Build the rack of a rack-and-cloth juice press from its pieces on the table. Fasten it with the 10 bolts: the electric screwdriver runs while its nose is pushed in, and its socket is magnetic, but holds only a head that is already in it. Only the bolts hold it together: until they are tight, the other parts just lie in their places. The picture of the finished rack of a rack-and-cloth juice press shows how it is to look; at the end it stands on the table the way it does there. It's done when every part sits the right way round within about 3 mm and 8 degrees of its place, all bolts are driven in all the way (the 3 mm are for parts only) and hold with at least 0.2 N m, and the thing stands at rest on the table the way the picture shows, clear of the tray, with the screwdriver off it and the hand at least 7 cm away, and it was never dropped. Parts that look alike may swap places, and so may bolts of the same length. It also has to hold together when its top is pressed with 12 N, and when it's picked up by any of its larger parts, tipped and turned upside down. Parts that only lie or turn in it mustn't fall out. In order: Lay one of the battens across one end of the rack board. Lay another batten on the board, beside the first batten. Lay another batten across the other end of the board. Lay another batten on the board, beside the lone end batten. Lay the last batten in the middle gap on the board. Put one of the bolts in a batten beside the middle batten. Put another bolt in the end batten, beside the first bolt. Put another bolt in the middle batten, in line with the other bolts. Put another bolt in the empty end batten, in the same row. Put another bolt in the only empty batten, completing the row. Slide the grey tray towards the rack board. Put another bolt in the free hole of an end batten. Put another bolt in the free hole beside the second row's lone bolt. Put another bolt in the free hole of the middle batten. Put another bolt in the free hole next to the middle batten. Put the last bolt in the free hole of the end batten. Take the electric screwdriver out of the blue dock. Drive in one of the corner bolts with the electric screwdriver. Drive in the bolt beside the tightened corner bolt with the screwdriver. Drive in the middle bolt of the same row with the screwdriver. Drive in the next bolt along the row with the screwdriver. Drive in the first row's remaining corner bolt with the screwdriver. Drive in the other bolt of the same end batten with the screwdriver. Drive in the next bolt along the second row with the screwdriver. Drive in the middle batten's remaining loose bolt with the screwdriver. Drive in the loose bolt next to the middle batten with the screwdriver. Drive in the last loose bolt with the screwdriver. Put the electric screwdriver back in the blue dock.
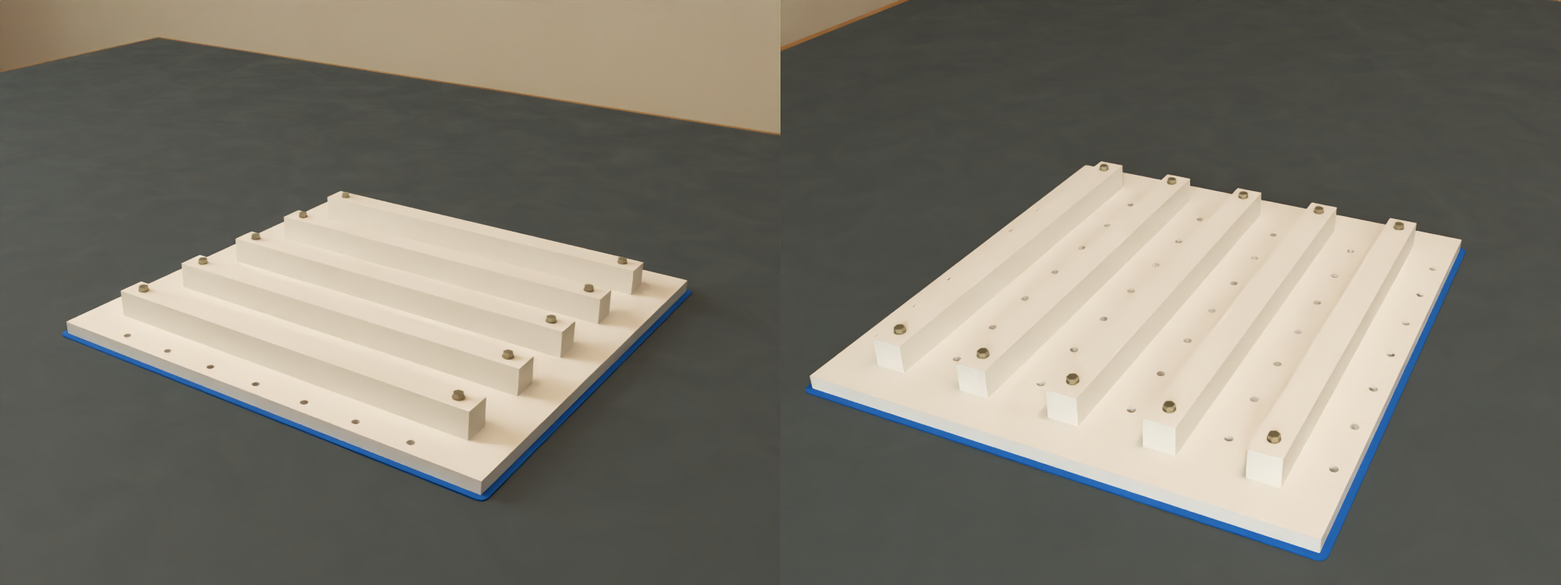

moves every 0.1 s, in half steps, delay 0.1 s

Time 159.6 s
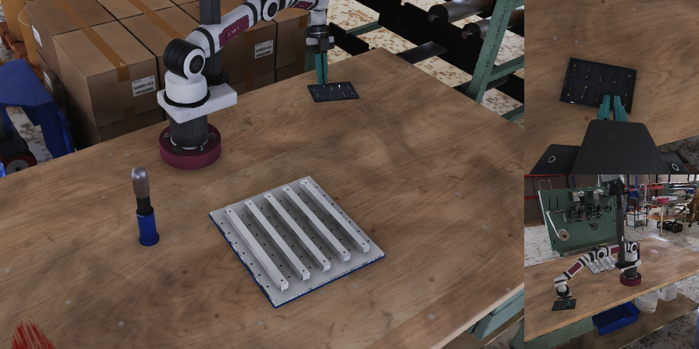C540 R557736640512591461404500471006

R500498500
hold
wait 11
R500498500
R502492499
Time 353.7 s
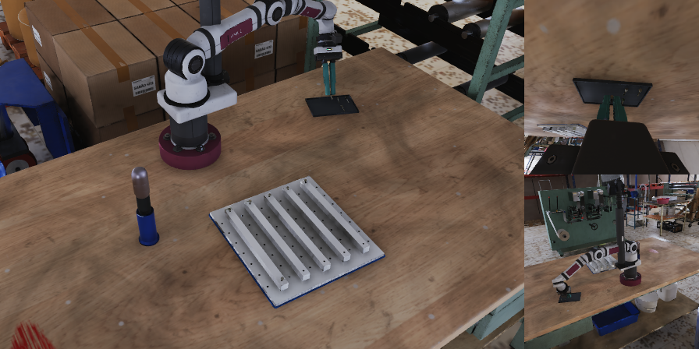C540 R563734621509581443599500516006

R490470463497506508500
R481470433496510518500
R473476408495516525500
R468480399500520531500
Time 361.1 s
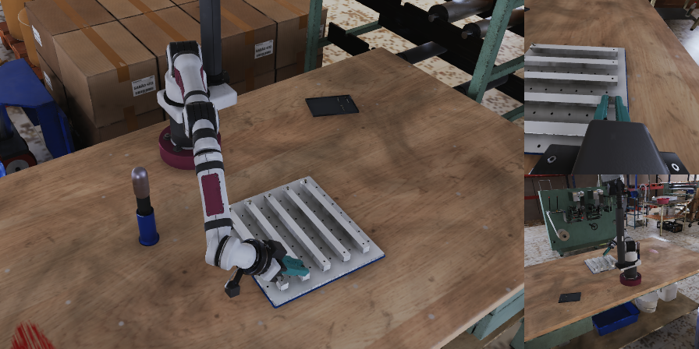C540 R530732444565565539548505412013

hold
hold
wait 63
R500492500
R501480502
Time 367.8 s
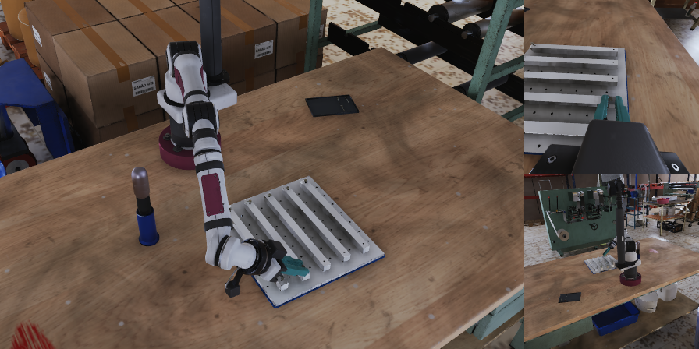C540 R530732444565565539548505412013

R506466515503498501500
R510460537506496503500
R513466570514490511500
R517478597519486519500
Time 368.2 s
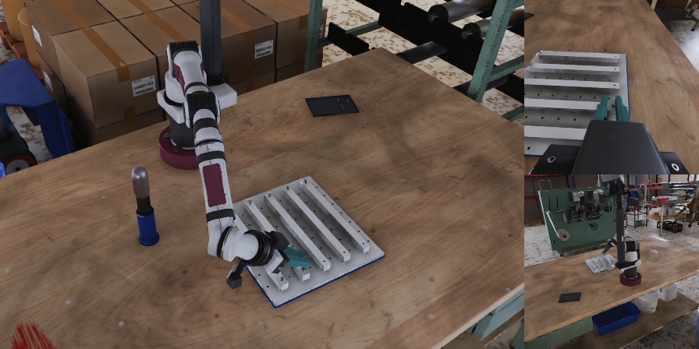C540 R531726447564565541549507413013

R518488605520480526500
R517494602516478530503
R517496597511476530500
R518496596509474531500
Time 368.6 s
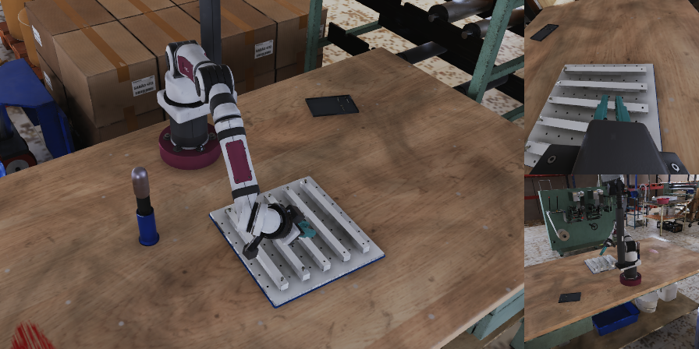C540 R535723467548568555555525420013

R517494597507472530500
R514494596502472530496
R511496591500472530500
R511498587497470529500
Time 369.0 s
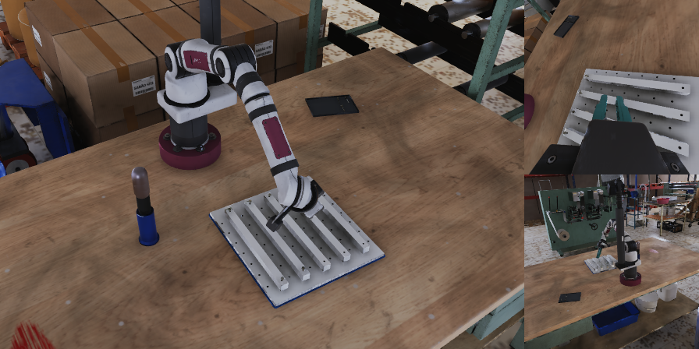C540 R538722486523574563562539432016

R511498582494470528507
R515494580493470526500
R514496579490470523500
R510498576489468522500
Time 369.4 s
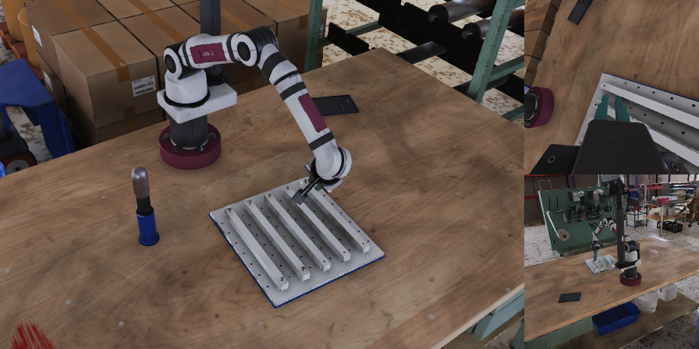C540 R540722504495578562566549443012

R508500572488468520500
R510500571485468519500
R513500572483468515500
R515500573482468514500
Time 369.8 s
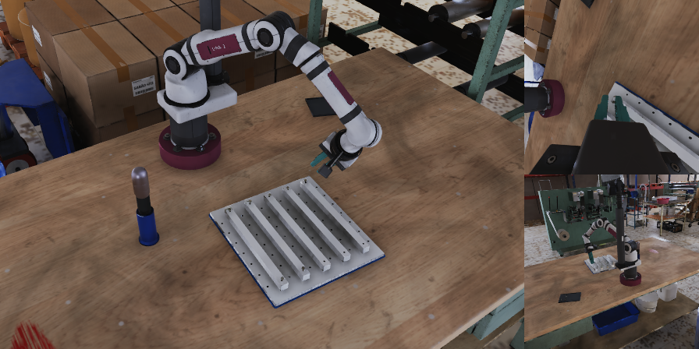C540 R542722517473581552569554452012

R516500570481470512500
R517502568480470510500
R515502564481468507500
R514502562480468506500
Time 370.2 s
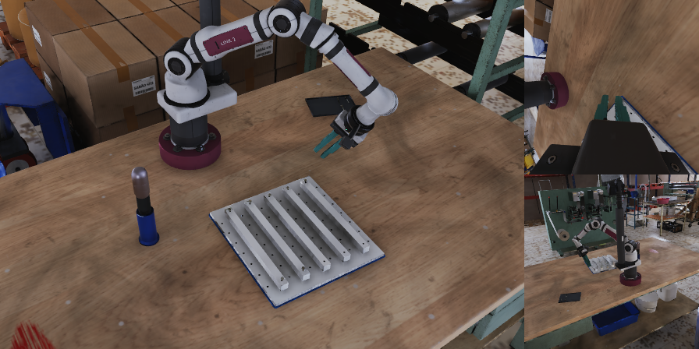C540 R545722533454584529575554462012

R513504561479468504500
R513506561479468502500
R518506561478470498500
R523504562478470496500
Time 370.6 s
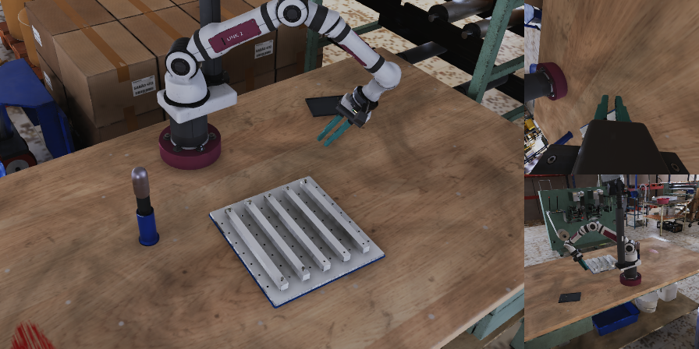C540 R548723546447585504581552472012

R524506564477470494500
R523508567478470493500
R523510567479470490500
R524508569479470486500
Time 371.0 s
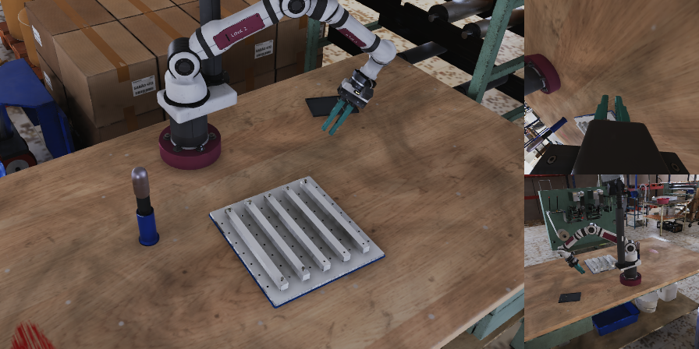C540 R553724559452585479588545482012

R526508572480472483500
R529510577480472483500
R532510583481472481500
R532512585484474477500
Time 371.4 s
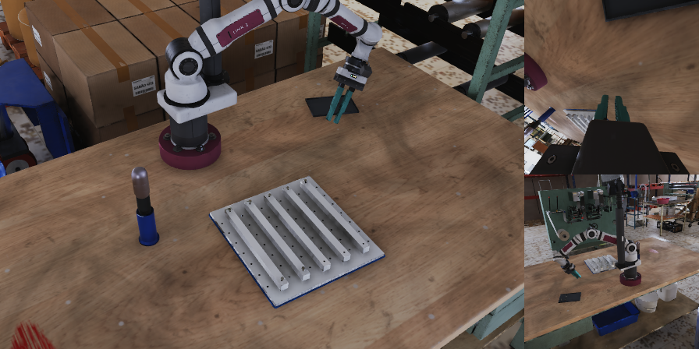C540 R558726574467584457594534495012

R534512588486474473500
R536512592488476472500
R535512599492478471500
R533516602496478471500
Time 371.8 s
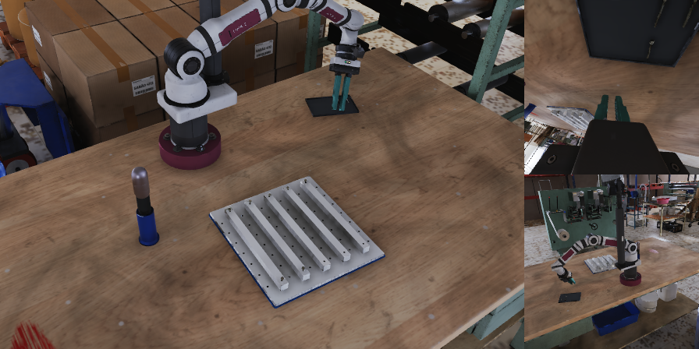C540 R565728592491582443598518510012

R530524593501482475500
R524532573504488482500
R517532541504494491500
R509526518
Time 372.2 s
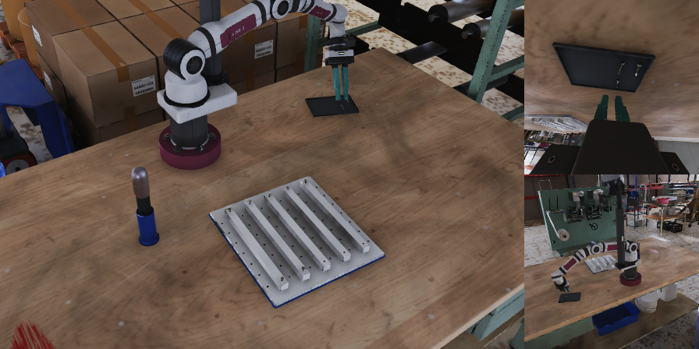C540 R571732610512580442598502522012

R505518502
R504512498
hold
hold
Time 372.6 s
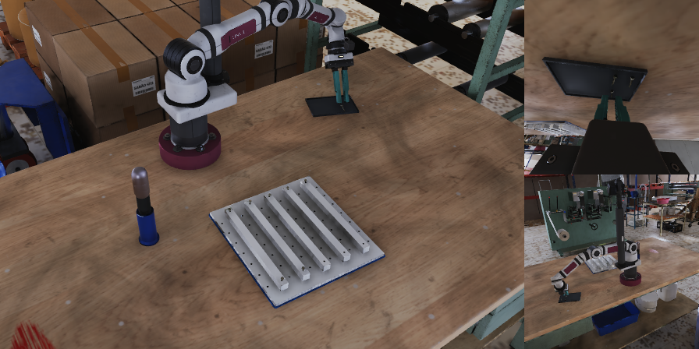C540 R572736612513581443597500523012

hold
hold
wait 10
R500504500
R499510498
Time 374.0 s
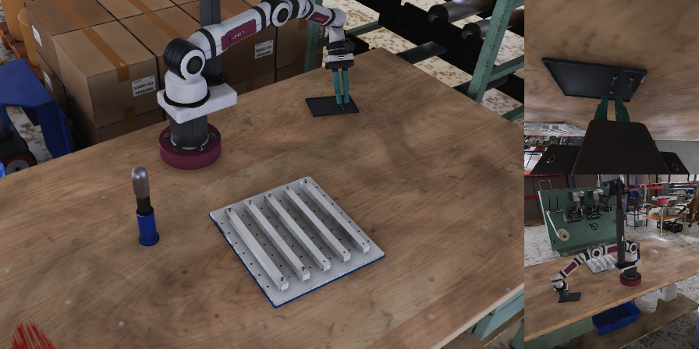C540 R572736612513581443597500523012

R501514497
R502512499
R500508500
R500506500
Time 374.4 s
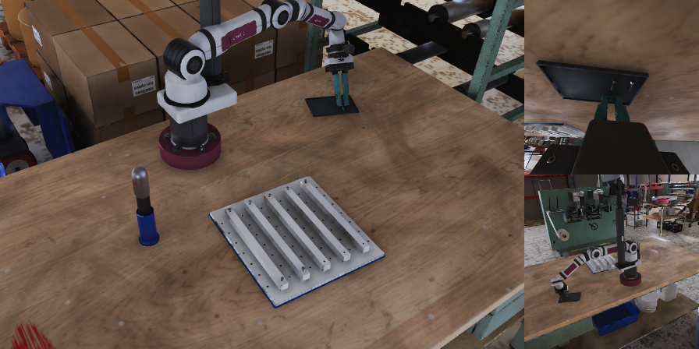C540 R572739612513581443597500523012

hold
hold
hold
R500500500502500499488
hold
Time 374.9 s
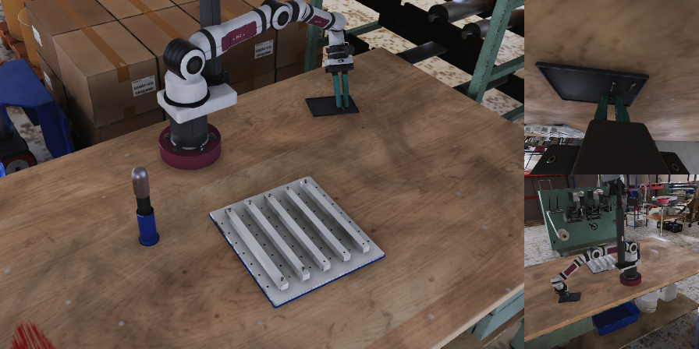C540 R572739612513581443597500523012

R498500501500500500500
hold
hold
hold
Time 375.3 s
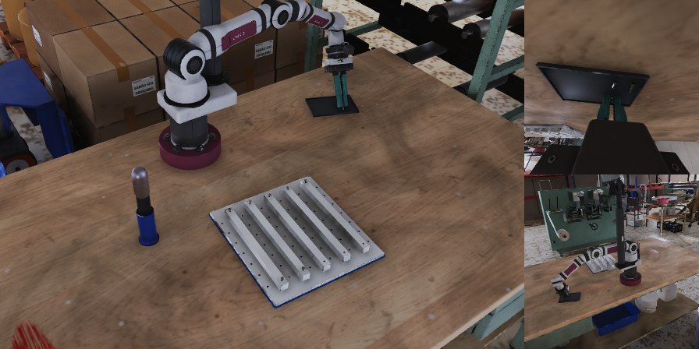C540 R572739612513581443597500523006

hold
R500496500
R500492500
R500486500
R500482500
R502480499
